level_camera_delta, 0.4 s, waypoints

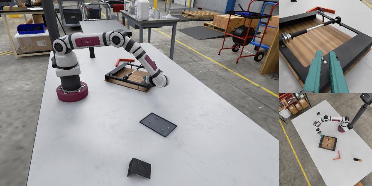R 47 504 1014, -27 37 89, 96 1 29, 13. Camera 575, 1 52 86, 100 -1 0

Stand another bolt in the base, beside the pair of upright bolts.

R499489452477504497505
